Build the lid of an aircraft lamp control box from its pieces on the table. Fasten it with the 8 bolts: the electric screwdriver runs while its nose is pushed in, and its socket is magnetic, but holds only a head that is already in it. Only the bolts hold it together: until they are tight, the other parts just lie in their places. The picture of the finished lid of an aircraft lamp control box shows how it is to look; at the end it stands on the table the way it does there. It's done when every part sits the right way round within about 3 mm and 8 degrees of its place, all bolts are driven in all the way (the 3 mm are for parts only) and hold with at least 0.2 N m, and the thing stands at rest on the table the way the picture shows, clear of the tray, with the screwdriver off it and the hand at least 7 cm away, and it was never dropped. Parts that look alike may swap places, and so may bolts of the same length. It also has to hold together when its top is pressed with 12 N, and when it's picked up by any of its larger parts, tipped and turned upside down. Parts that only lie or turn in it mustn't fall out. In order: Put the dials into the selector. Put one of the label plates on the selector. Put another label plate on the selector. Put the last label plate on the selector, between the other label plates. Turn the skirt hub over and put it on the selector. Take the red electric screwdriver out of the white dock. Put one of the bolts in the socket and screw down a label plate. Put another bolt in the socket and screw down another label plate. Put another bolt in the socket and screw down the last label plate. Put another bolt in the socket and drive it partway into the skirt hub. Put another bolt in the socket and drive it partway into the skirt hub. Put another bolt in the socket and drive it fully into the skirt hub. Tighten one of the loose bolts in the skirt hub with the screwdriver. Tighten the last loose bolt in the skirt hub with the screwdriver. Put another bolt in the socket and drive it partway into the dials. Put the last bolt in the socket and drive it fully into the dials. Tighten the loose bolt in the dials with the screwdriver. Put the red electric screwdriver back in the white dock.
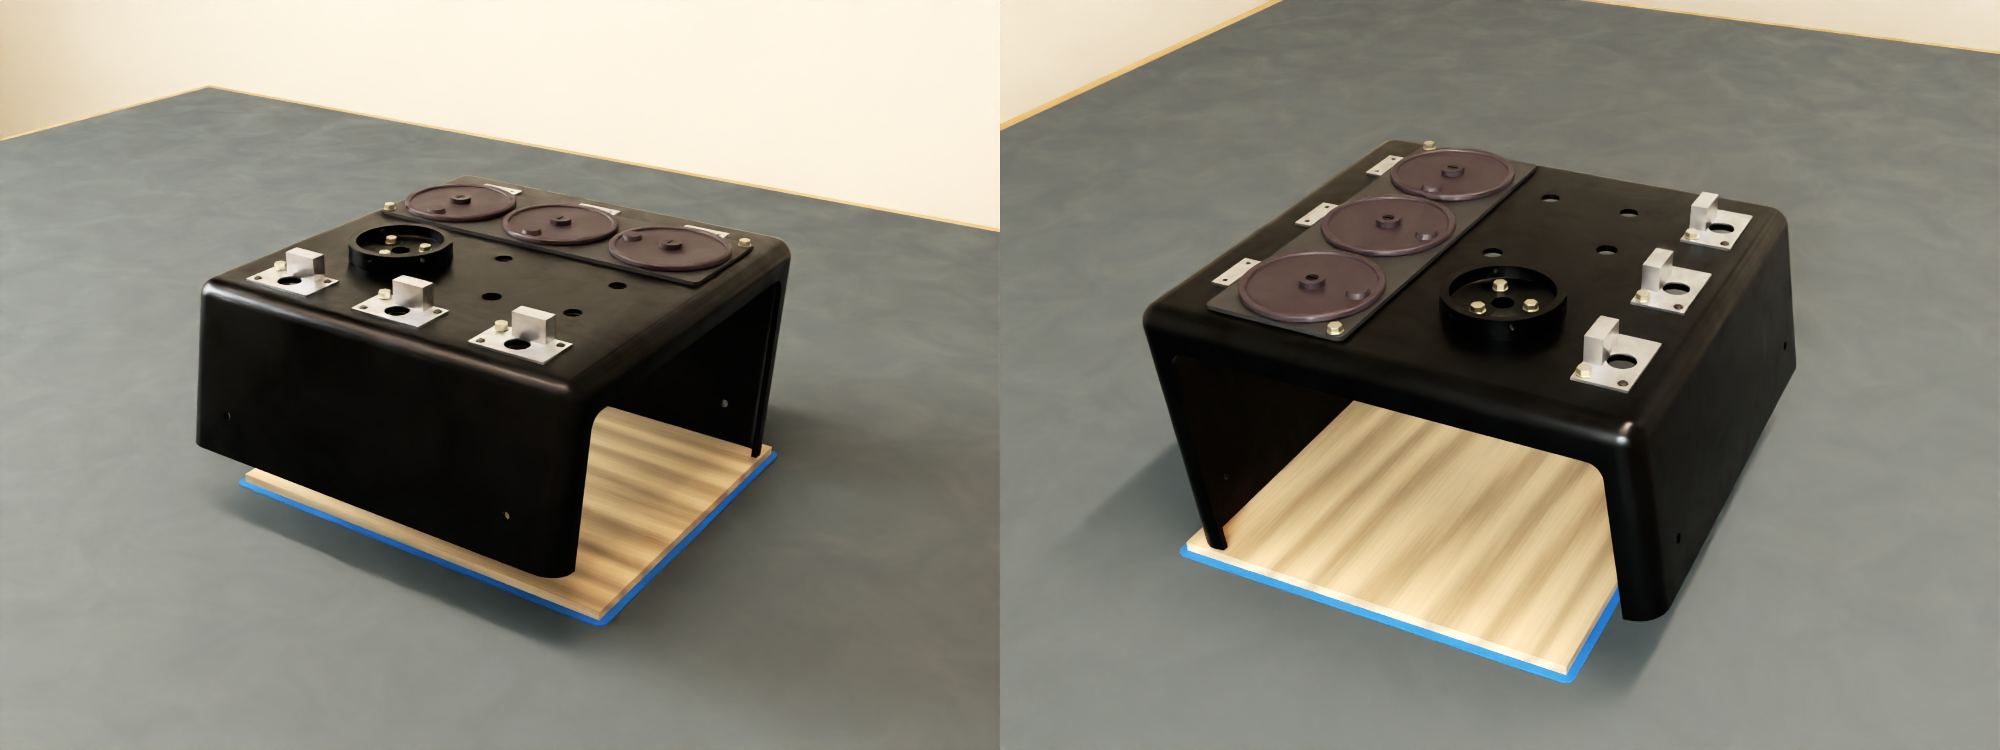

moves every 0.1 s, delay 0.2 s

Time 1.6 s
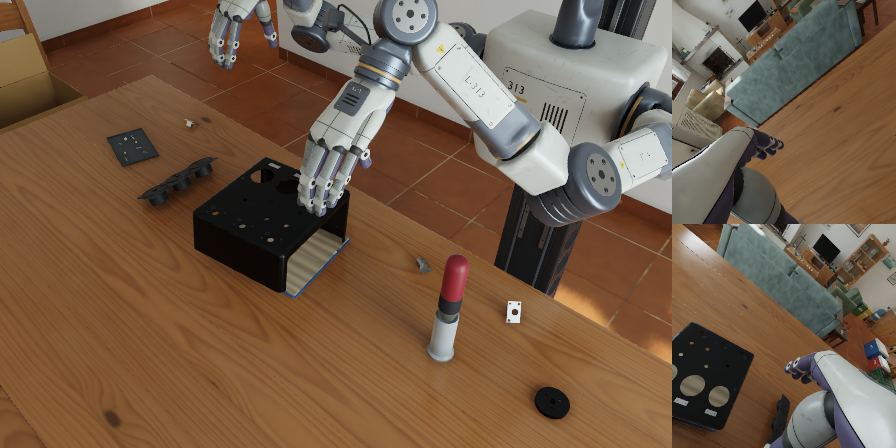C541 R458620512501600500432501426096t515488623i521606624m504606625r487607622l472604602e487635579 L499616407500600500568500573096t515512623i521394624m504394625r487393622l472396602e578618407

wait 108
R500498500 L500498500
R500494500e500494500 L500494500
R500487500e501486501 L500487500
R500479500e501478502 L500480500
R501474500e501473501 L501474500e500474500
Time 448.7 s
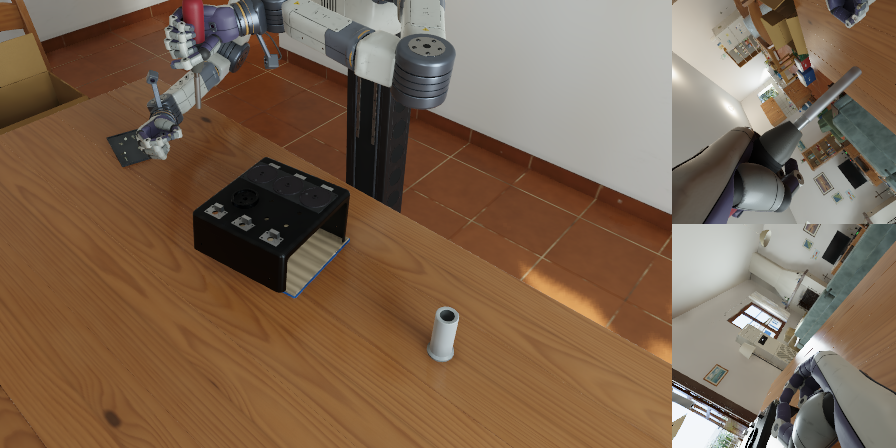C541 R410671515573482434433499426000t518539606i519551607m507545562r490543557l478541551e422678640 L425610488455509411589492455000t534444607i520464574m505464574r491469572l479471571e534608471

L461492532497510497500
Rt500504497 L461490531498510497500
L461489531498510498500
L462489531498509498500r499490474
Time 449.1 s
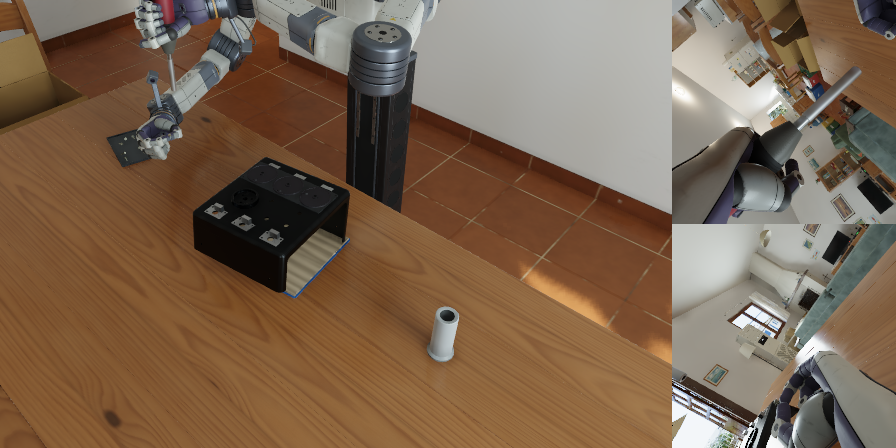C541 R410671515573482434433499426000t518539606i519551607m507545562r490543557l478541551e422677640 L408606502444507417582486444000t534445608i520464574m505464574r491469572l479471571e516604474

L466490528498508498500t500485491e469487514
L473493522498507498500r499490475
L482495515499505499500
L490497508500503499500
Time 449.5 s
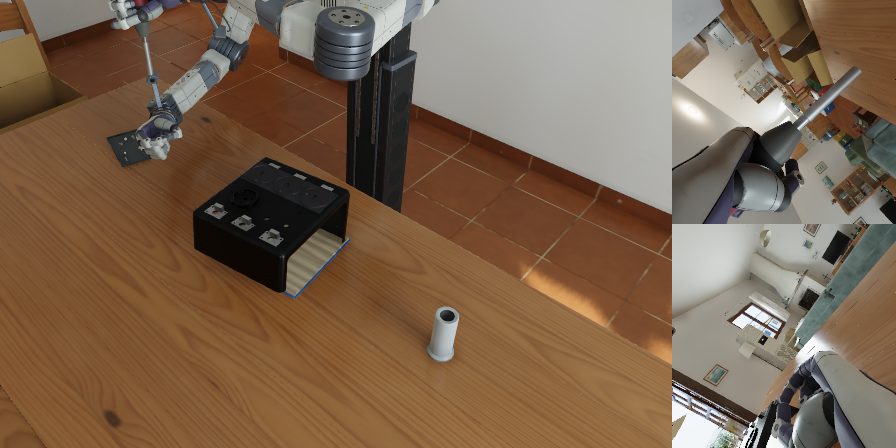C541 R410671515573482434433499426000t518539606i519551607m507545562r490543557l478541551e422677640 L392602514435505424574482435000t535444607i520464574m505464574r491469572l479471571e502600479

hold
hold
hold
hold
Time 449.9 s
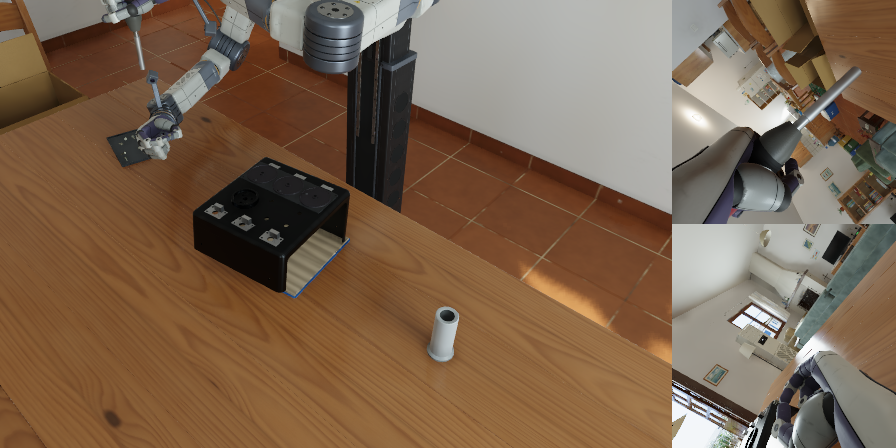C541 R410671515573482434433499426000t518539606i519551607m507545562r490543557l478541551e422676640 L388601517433505426572481433000t535444607i520464574m505464574r491469572l479471571e497598482

L500500500
hold
L500499501500500499500
hold
hold
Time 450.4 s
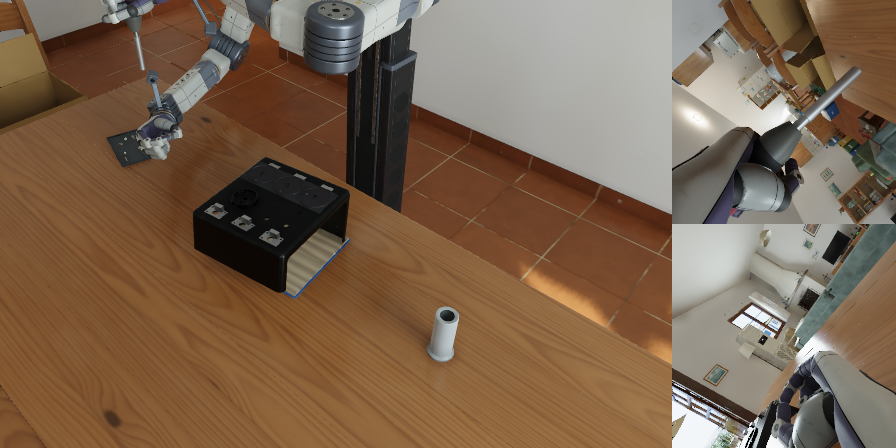C541 R410671515573482434433499426000t518539606i519551607m507545562r490543557l478541551e422676640 L388602517433505426572481433000t535444607i520464574m505464574r491469572l479471571e497599482

hold
hold
hold
Lt499486493
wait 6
Lt500485491
L502502498
L504506496
L507514493
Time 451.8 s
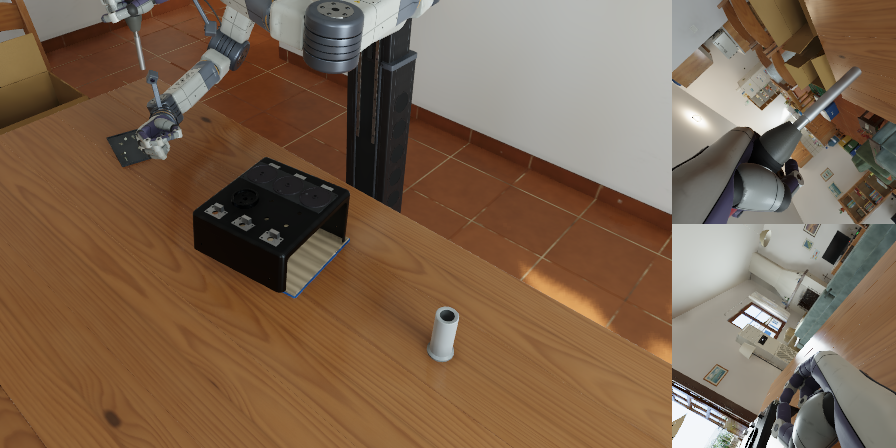C541 R410671515573482434433499426000t518539606i519551607m507545562r490543557l478541551e422676640 L388601517433505426572480433000t534444607i520464574m505464574r491469572l479471571e497598482

L510522490
L513529486
L516534482
L516535483t500486492e524522491
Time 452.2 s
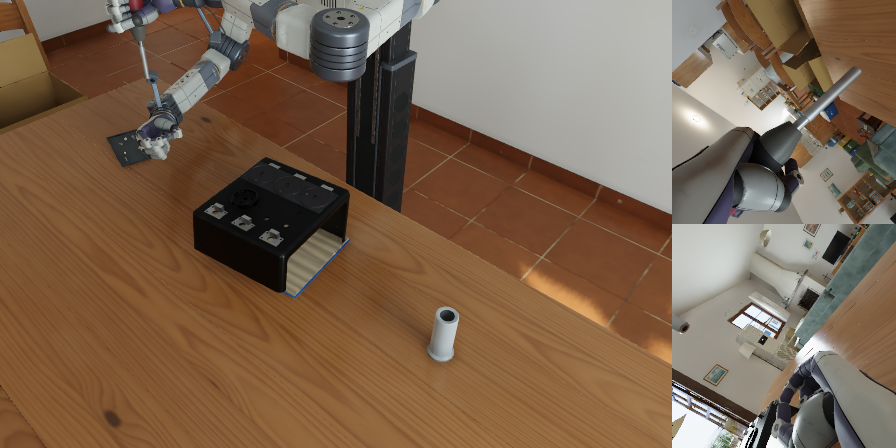C541 R410671515573482434433499426000t518539606i519551607m507545562r490543557l478541551e422676640 L391607515432505426572480433000t534444607i520464574m505464574r491469572l479471571e501602480

L513534485m501493476
L509530490
L506526494
R500500500 L503519498
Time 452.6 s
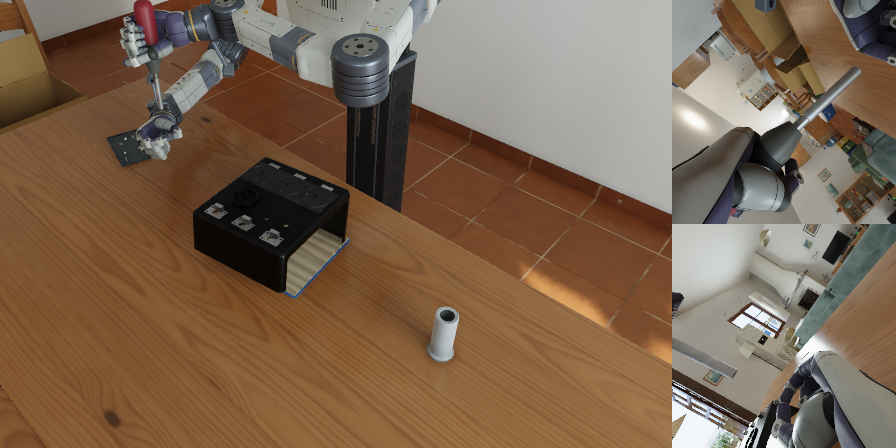C541 R410671515573482434433499426000t518539606i519551607m507545562r490543557l478541551e422677640 L397621508432505426572480433000t534444607i520464574m505464574r491469572l479471571e510612477

L501514500
L500508500
Le500499500
L501500500
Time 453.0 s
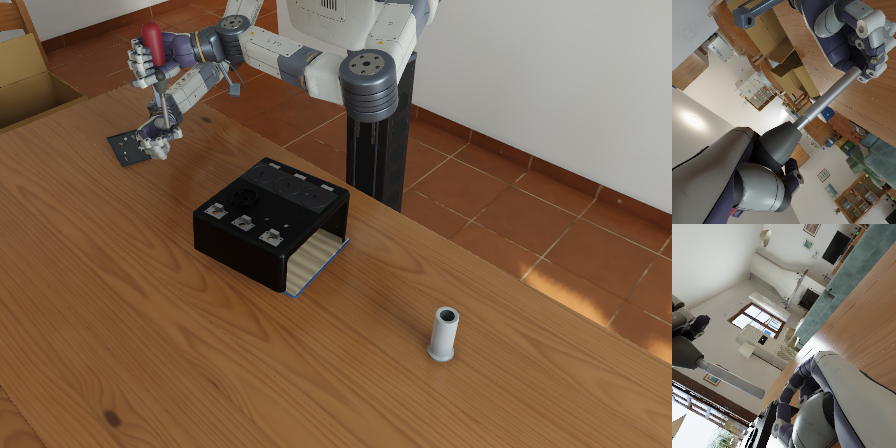C541 R410671515573482434433499426000t518539606i519551607m507545562r490543557l478541551e422677640 L398630506433504426572480433000t534444607i520464574m506464574r491469572l479471571e513619477

Lt500486493
Lm500493476
hold
hold
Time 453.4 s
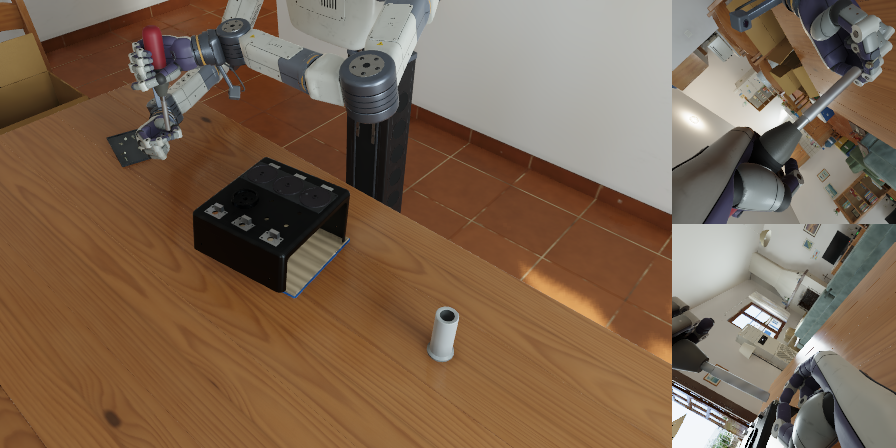C541 R410671515573482434433499426000t518539606i519551607m507545562r490543557l478541551e422677640 L398631506433505426572480433000t535444607i520464574m506464574r491469572l479471571e513619477

hold
hold
hold
hold
Lt500485491i501494478
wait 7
Lt499486492
hold
Li500494478
hold
hold
hold
hold
hold
Ll498489474
hold
hold
hold
hold
hold
Lm500493476
Ll499488474
hold
hold
hold
hold
hold
hold
Lt500487493
hold
Lr500489475
R500500500500498500500 L500500501501502499500
R500500500500496500500 L499500502501504499500
R500499500500494500500 L498499502501507500500
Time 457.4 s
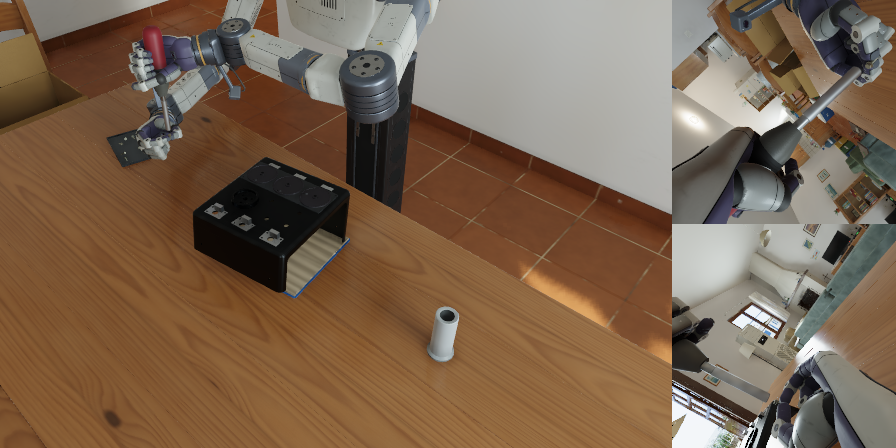C541 R410671515573482434433499426000t518539606i519551607m507545562r490543557l478541551e422677640 L398631506432505426572480433000t534444607i520464574m505464574r491469572l479471571e513619477

R500499499500492500500 L498499503500509500500
R500500499500491500500 L498499503500509500500
R500500500500492500500 L499500503501507499500r499489475
R500500501500495500500t500504498 L499500502501504499500
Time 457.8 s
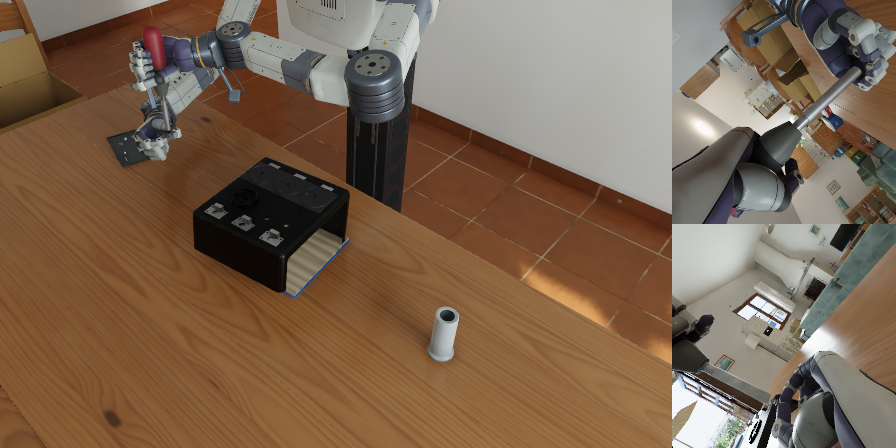C541 R410671515579482441440499420000t518539606i519551607m507545562r490543557l478541551e419675638 L397631507425504434564480426000t534444607i520464574m505464574r491469572l479471571e515618476

hold
R500499500
R500499500
Ll498488474
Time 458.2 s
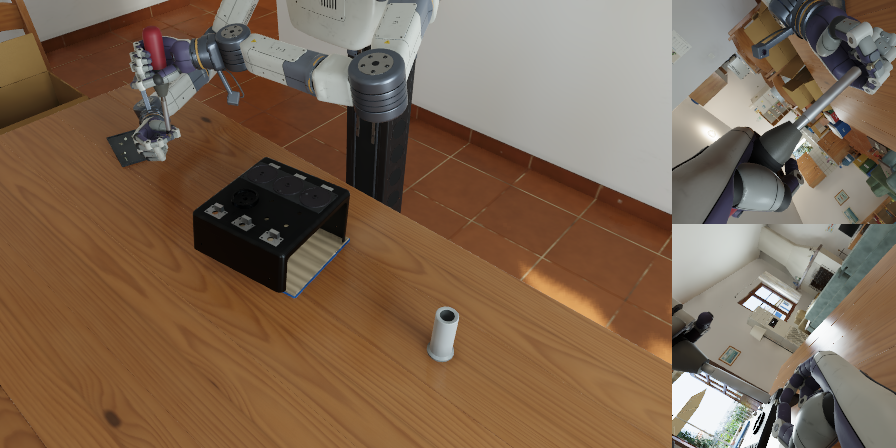C541 R410671515582482446445499416000t517539606i519551607m507545562r490543557l478541551e416674636 L396631508422505437561480423000t534444607i520464574m505464574r491469572l479471571e517617475

hold
hold
hold
Li501494478
hold
Lr498489475
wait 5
Lr499489475
hold
hold
Ll499488474
hold
hold
Li500494478
hold
hold
hold
hold
Ll498488474
hold
hold
hold
Lt500486493
hold
Lr500489475
hold
Rt499504498
hold
Lt500485491l499488474
Rt500505498i501495498 Lr499489475
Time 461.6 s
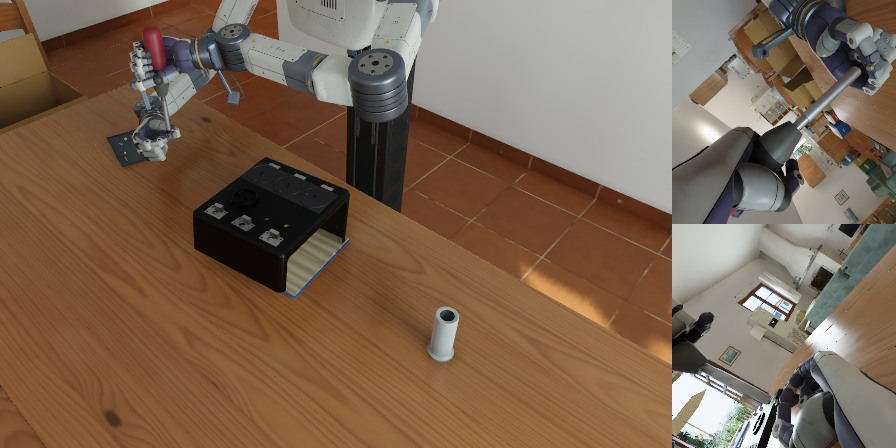C541 R410671515582482446445499416000t517539606i519551607m507545562r490543557l478541551e416674636 L396631508422505437561480423000t535444608i520464574m505465574r491469572l479471571e517617475

Rt501505498
hold
Ri501495497
hold
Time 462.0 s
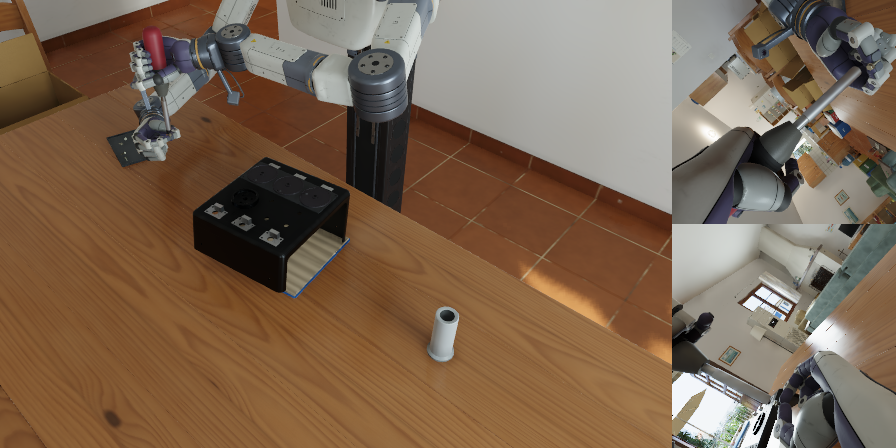C541 R410671515582482446445499416000t516539606i519551608m507545562r490543557l478541551e416674636 L396631508422505437561480423000t535444607i520464574m505465574r491469572l479471571e517617475

L501500499
L501502498l498488474
L501503496
L501503496
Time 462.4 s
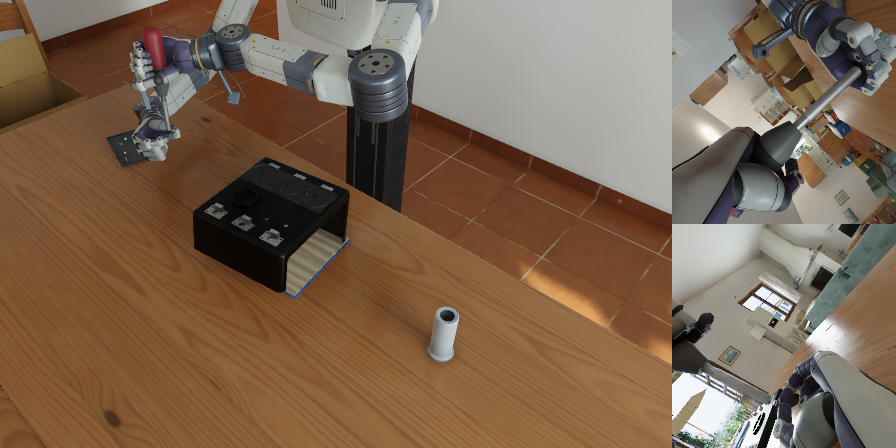C541 R410671515582482446445499416000t516539606i520551608m507545562r490543557l478541551e416674636 L397632508422505437561480423000t535444607i520464574m505465574r491469572l479471571e517617475

L501502497
L500501499r498489475
L500501499
L500501500
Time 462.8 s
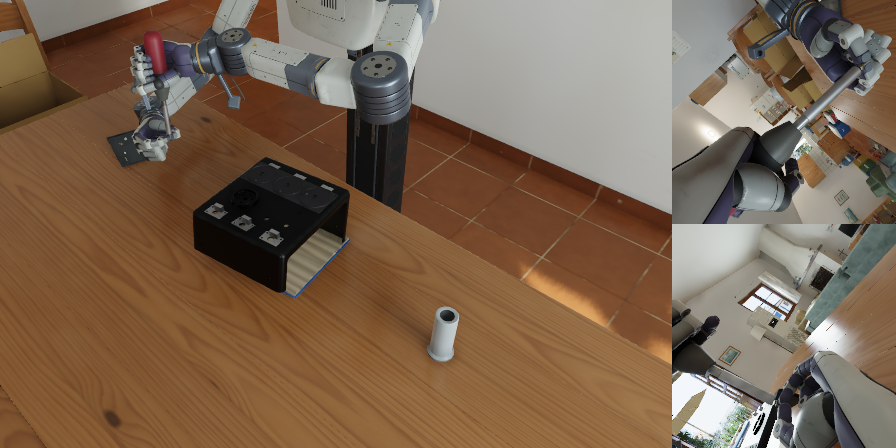C541 R410671515582482446445499416000t516539606i520551608m507545562r490543557l478541551e416674636 L397633506422505437561480423000t535444607i520464574m505465574r491469572l479471571e518618475

L500501500
hold
L501500500i501494478
Lr499489475
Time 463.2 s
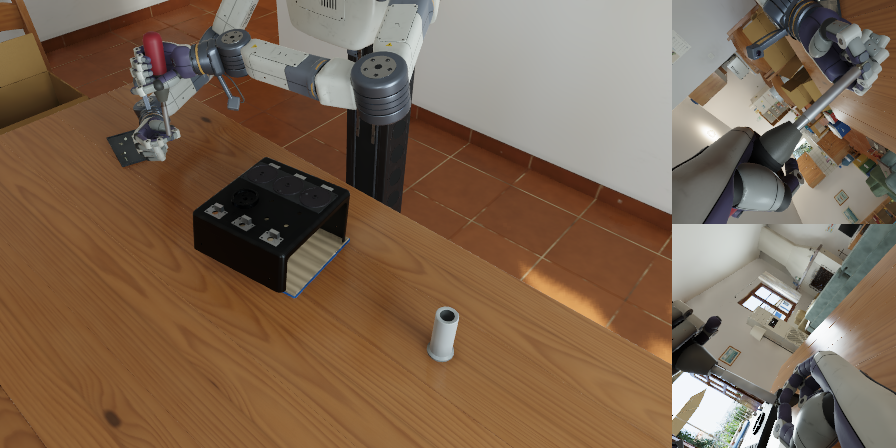C541 R410671515582482446445499416000t516539606i520551608m507545562r490543557l478541551e416674636 L397633506422505437561480423000t535444607i520464574m505465574r491469572l479471571e518619475

L502500501
hold
L500500502t499486492
Rt502505498
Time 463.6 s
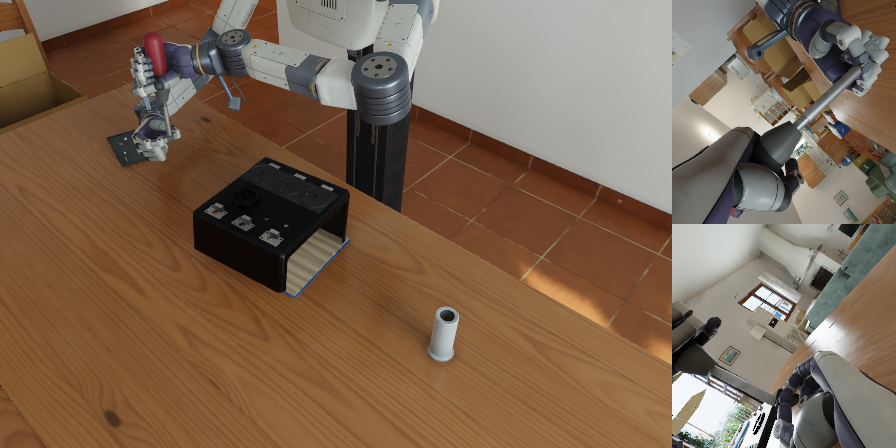C541 R410671515582482446445499416000t516539606i520551608m507545562r490543557l478541551e416674636 L397634506422505438561480423000t535444607i520464574m505465574r491469572l479471571e518619475

L498500501
Rt502505497 L498500500
L499500498
hold
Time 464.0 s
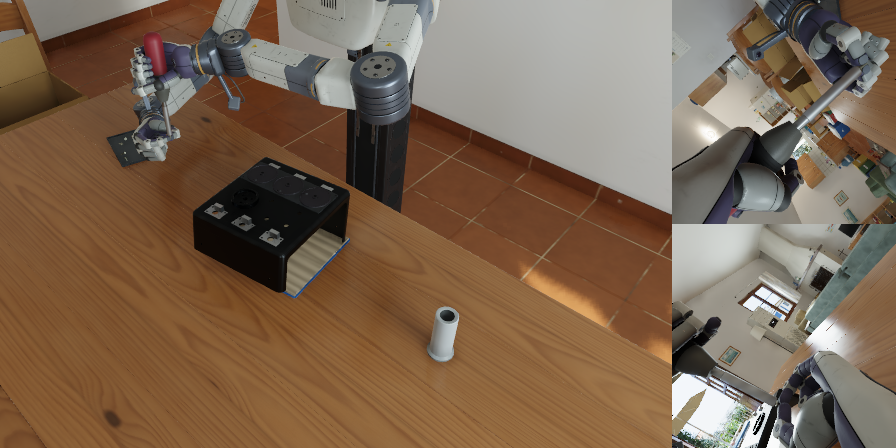C541 R410671515582482446445499416000t517539606i520551608m507545562r490543557l478541551e416674636 L397634507422505438561480423000t534444607i520464574m505465574r491469572l479471571e518619475

L502499498500500500500l499488474
L503500499
L502500500
L501500502
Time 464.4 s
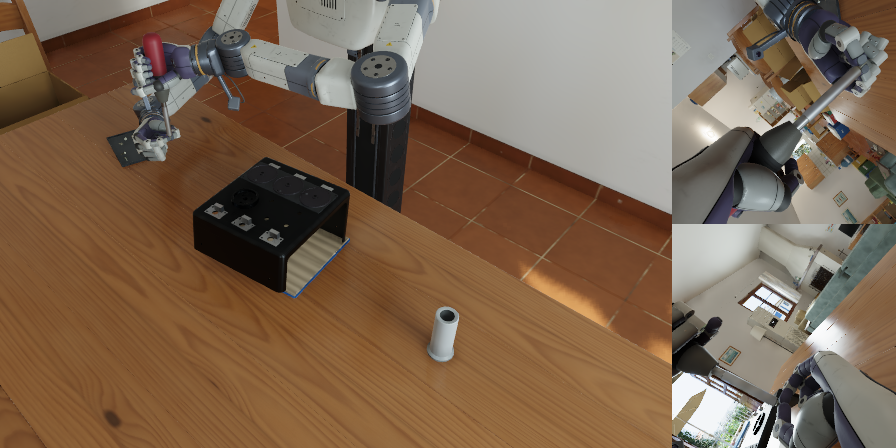C541 R410671515582482446445499416000t517539606i520551608m507545562r490543557l478541551e416674636 L397634506422506438560480423000t534444607i520464574m505465574r491469572l479471571e518618475

L500499502
hold
Lr500489475
L499499500
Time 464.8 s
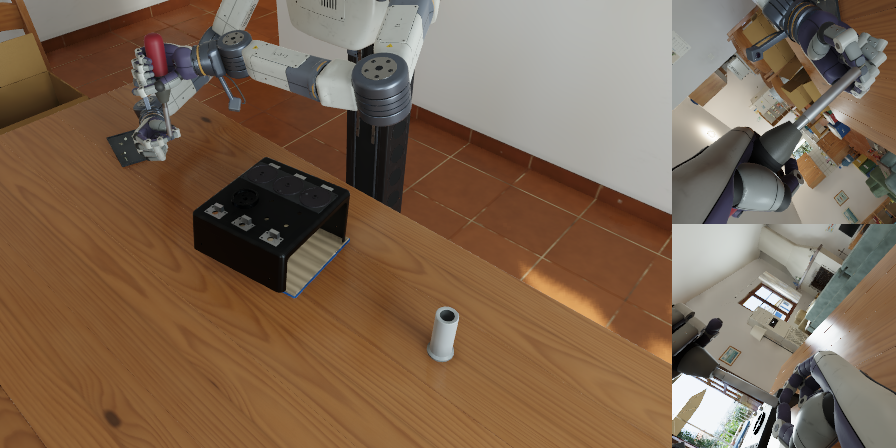C541 R410671515582482446445499416000t517539606i520551608m507545562r490543557l478541551e416674636 L397634506422505438561480423000t534444607i520464574m505465574r491469572l479471571e518619475

Li500494478
hold
L500498500l498488474
L501497500r499489475
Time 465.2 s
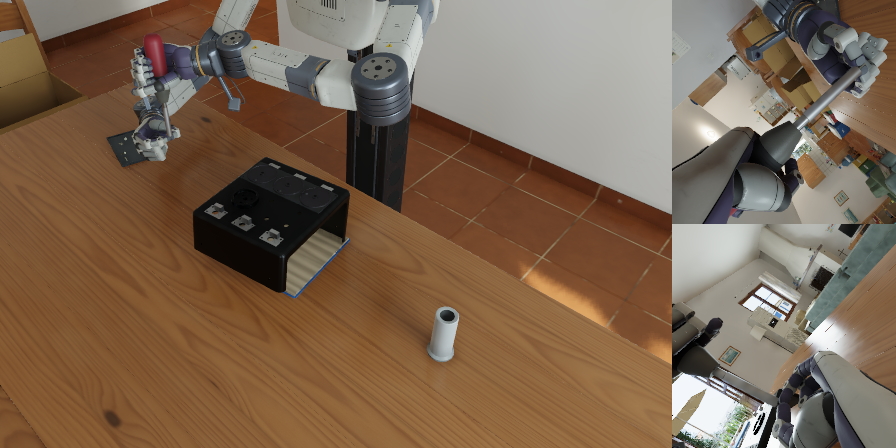C541 R410671515582482446445499416000t517539606i520551608m507545562r490543557l478541551e416674636 L397634506422505438560480423000t534444607i520464574m505465574r491469572l479471571e518619475

L501496500
L500495500
L500494500
L500493501e498492498
Rt501506497 L501494504
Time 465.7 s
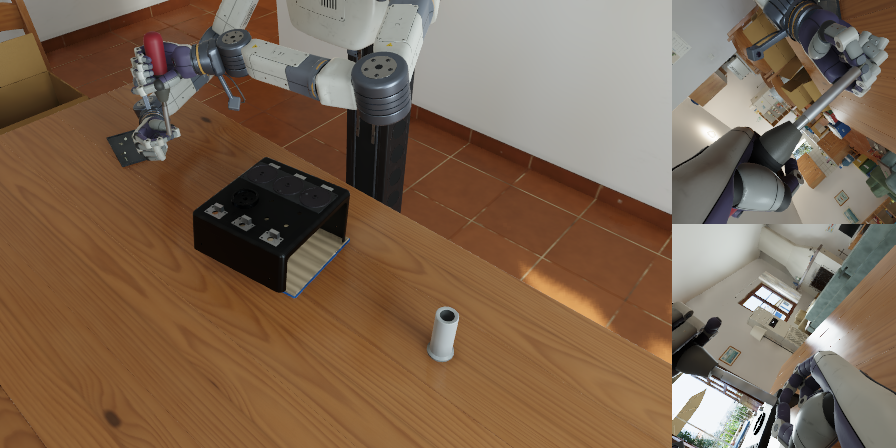C541 R410671515582482446445499416000t518538606i520551608m507545562r490543557l478541551e416674636 L397633506422505438561480423000t534444607i520464574m505465574r491469572l479471571e518619475

L501496506
hold
hold
Rr500501499 Lr498489475
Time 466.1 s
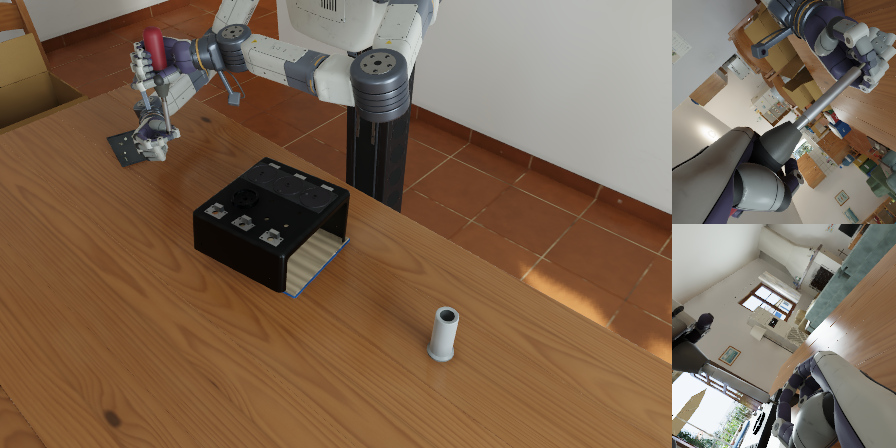C541 R410671515582482446445499416000t518540606i520549607m507545562r490543557l478541551e416675636 L397631507422505438561480423000t534444607i520464574m505465574r491469572l479471571e517617475

hold
hold
Lt500487493
hold
Lr499489475
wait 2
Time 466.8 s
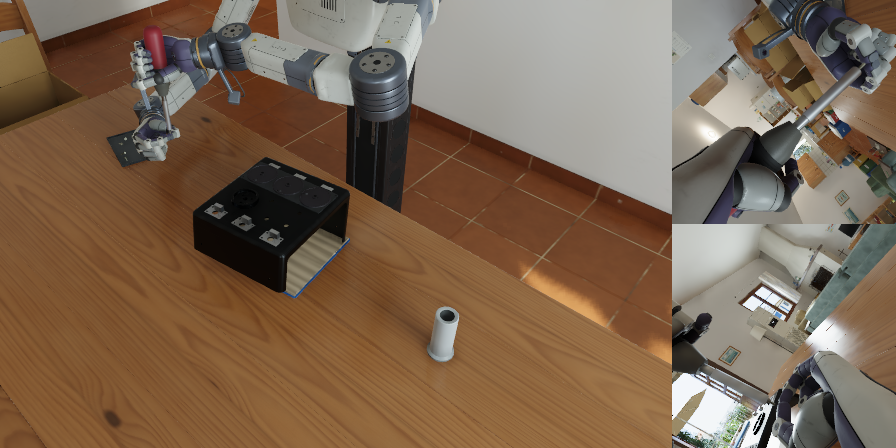C541 R410671515582482446445499416000t518540606i520549607m507545562r490543556l478541551e416675636 L397631508422505438560480423000t534444607i520464574m505465574r491469572l479471570e517617475

hold
Ll499488474
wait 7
Li501494478m501492476
Lr500489475l498488474
hold
hold
hold
Lr499489475
hold
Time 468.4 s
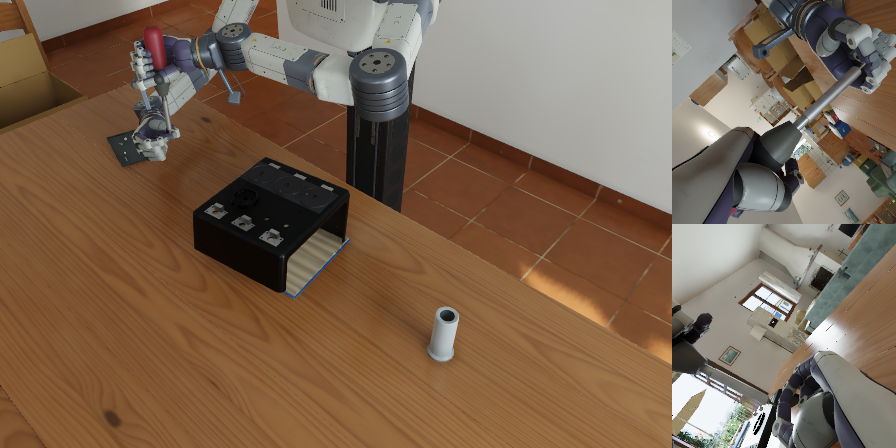C541 R410671515582482446445499416000t518540606i520549607m507545562r490543556l478541551e416675636 L397631508422505438560480423000t535444607i520464574m506465574r491469572l479471571e517617475

hold
Lm500492476
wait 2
Ll499488474
R499500501m500500501 L501499500r498489475
R495501504501500501500t500502499i500501499m500499503r500499502l500500501 L503498497
R490503508502500502500t500497500i499507500m500498507r500499504l501498506 L507496493501498499500
R482506516504500505500t500494501i499510501m499498511r500497508l501498507 L514496485501496499500
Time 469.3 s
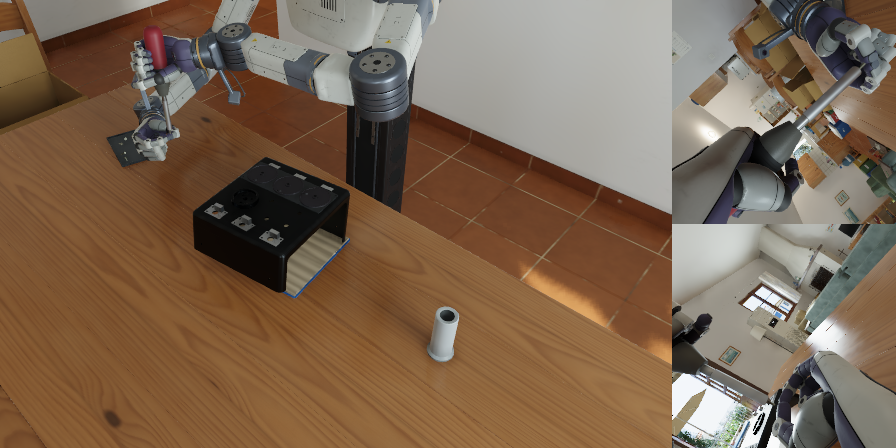C541 R410671515582482446445499416000t518540606i520549607m507545563r490543556l478541551e416675636 L397631508422505438560480423000t535444607i520464574m506465574r491469572l479471571e517617475

R475510523508500509500t500494501i499509501m499499508r500498507e479482520 L521497478500494500500i500493478l498488474e522496495
R469513530513500515500i499505501l500500504 L528499469500491500500
R467515533517500519500m500501502r500500502l500500502 L532501465500490499500
R466516536519500522500r500500502 L535502462501489499500m500492476r499489475e537498495
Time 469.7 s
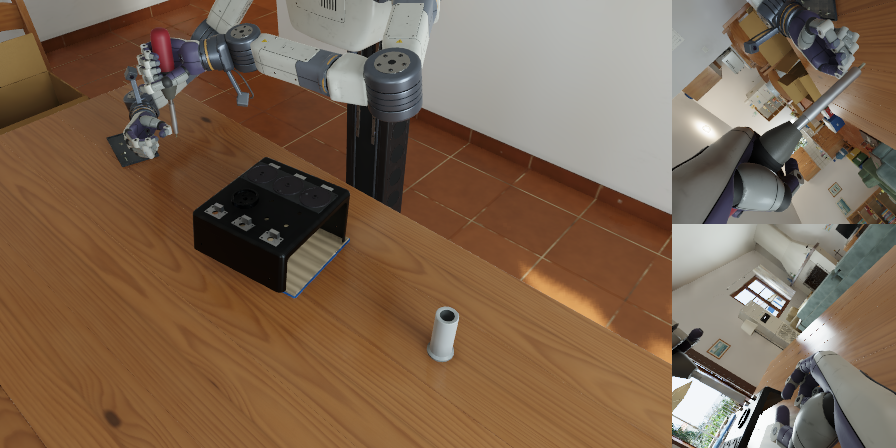C541 R402675522583494445445501417001t518535606i519559608m506543573r490540564l479539558e411671641 L404630501426504433565480427000t535444607i520464574m506465574r491469572l479471570e523616473

R467516536520500522500 L535501461501489499500
R467517536520501523500 L535502460500489500500
R467518536520503523500 L535502460500489500500e537497501
R468518535519504523500 L535503460501489499500
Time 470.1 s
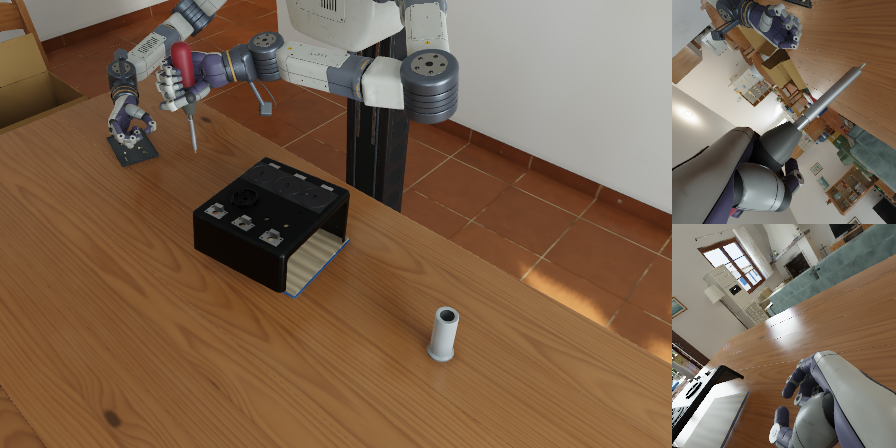C541 R388684537579534449443507418003t518534607i518561608m506544574r490540566l479539560e398657655 L418631485437505423575480437000t535444607i519464574m505465574r491469572l479471570e538616471

R469518534519504524500 L535502461501489499500
R470517534518504524500 L535502461500489499500
R470517533518505524500 L535502461500489500500e532495506
R470518534517506525500 L536502460501488500500
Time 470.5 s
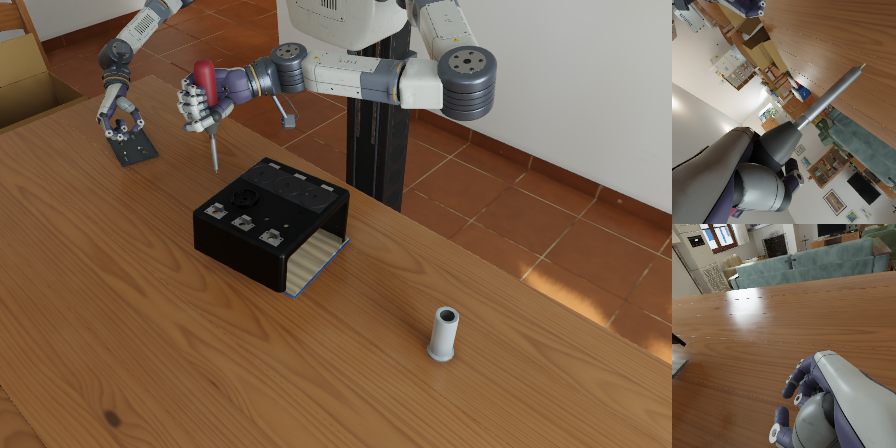C541 R374693551559570459436508423003t518534607i518561608m506544575r490540566l479539560e390641664 L433632468449505414584480449000t535444607i519464574m505465574r491469572l479471570e553615472

R471518532516506525500 L535502461501489499500
R473517530514505523500 L535502461500489499500
R477515525511505520500 L534502462500489499500
R484511518508503515500 L531504465501490500500e520494507
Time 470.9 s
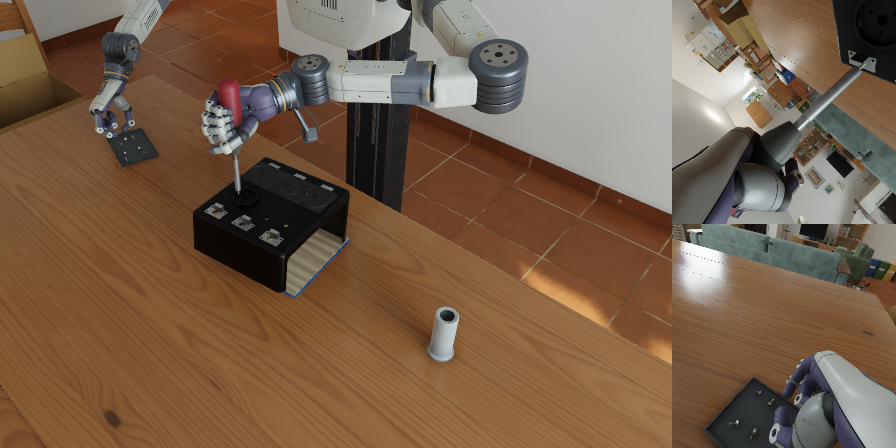C541 R360701565528592474429502430003t518534607i518561608m506544575r490540566l479539560e388631670 L448633451463505407591480463000t535444607i519464574m505465574r491469572l479471570e566613475

R490507511505502510500 L526505470501491500500
R494503506 L519508477501494500500
L512509486501496499500r500489475
L506509493
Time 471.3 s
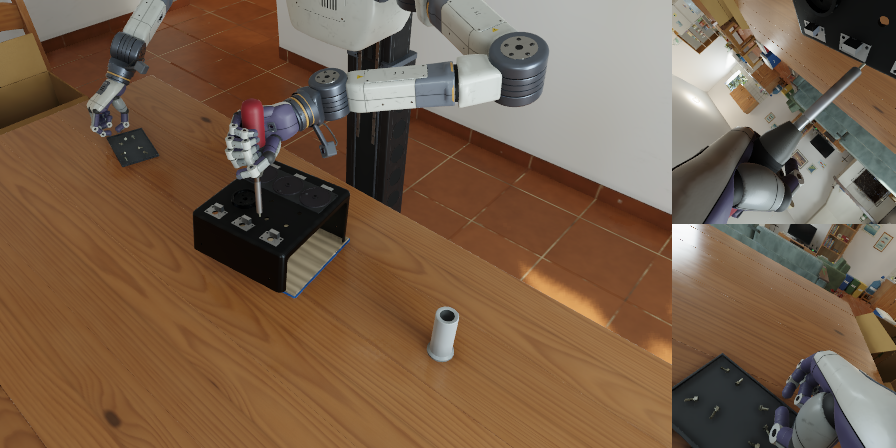C541 R353705573509598483426495433003t518534607i518561608m506544575r490540566l479539560e390632672 L461635437476505403595480475000t535444607i519464574m505465574r491469572l479471570e575611478

L502507498500499500500i501494478l499488474
L500504500
L500502501r499489475
hold
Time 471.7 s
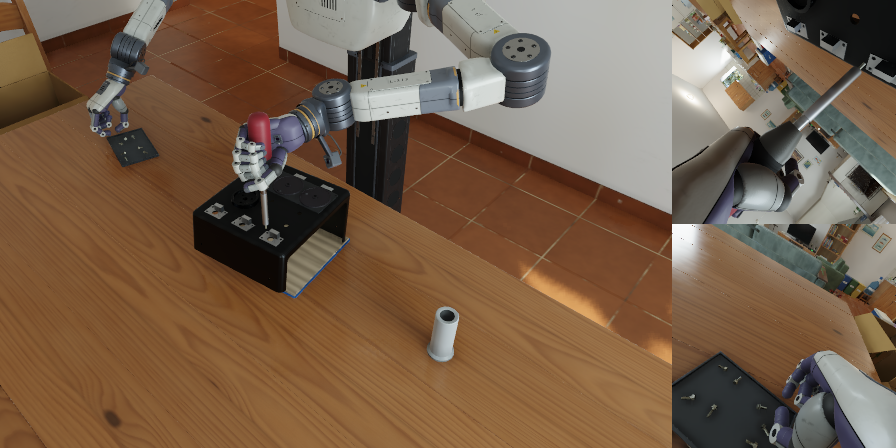C541 R353705573509598483426495433003t518534607i518561608m506544575r490540566l479539560e390632672 L463639434478505403595480478000t535444607i520464574m505465574r491469572l479471570e576612479

hold
hold
hold
L500499500501500500500
Ll498488474
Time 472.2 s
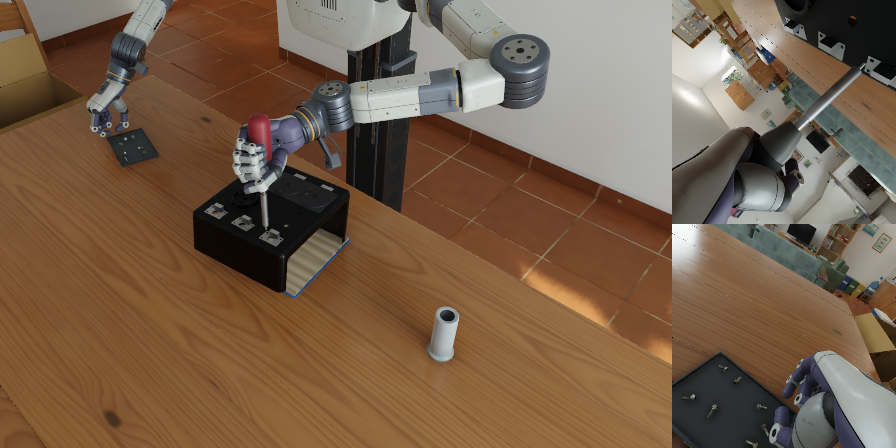C541 R353705573509598483426495433003t518534607i518561608m506544575r490540566l479539560e390632672 L463639435478505402595480478000t535444607i520465574m505465574r491469572l479471570e576613479

R500500500
hold
hold
hold
Lr498489475
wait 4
Lr499489475
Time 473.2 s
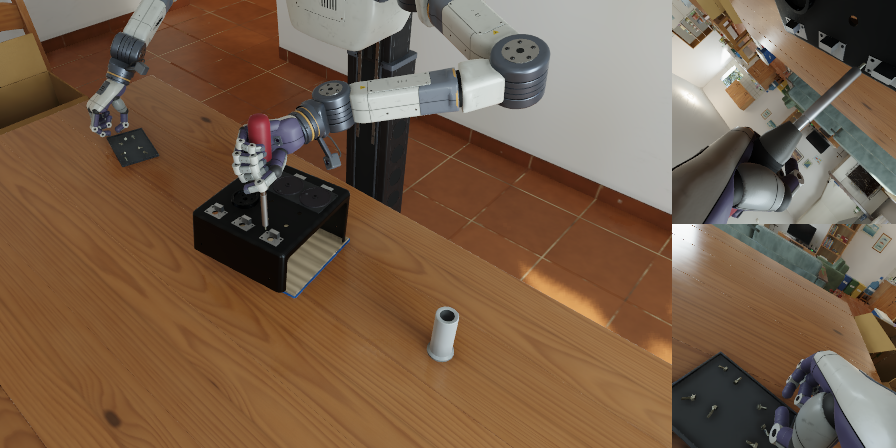C541 R353705573509598483426495433003t518534607i518561608m506544575r490540566l479539560e390632672 L463639434478505403595480478000t535444607i520465574m505465574r491469572l479472570e576613479

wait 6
Li500493478
hold
L501500500
L502501499
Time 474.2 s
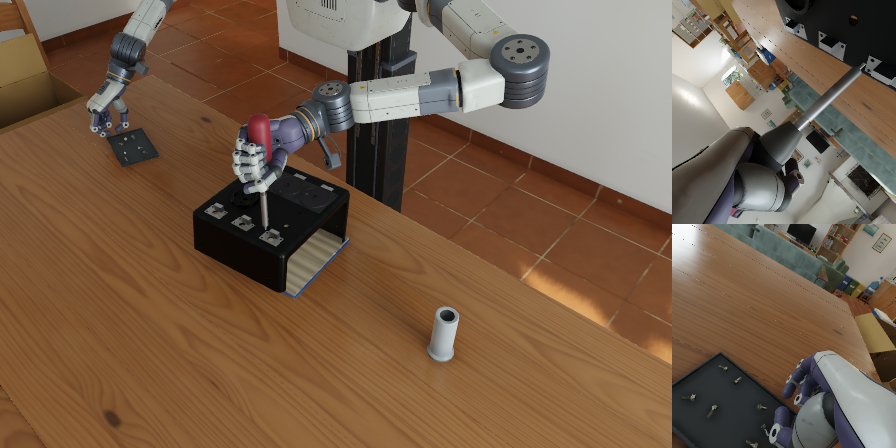C541 R353705573509598483426495433003t518534607i518561608m506544575r490540566l479539560e390632672 L463639434478505403595480478000t535444607i520464574m505465574r491469572l479472570e576613479

L502501498
L501501499501500500500
hold
L500500501
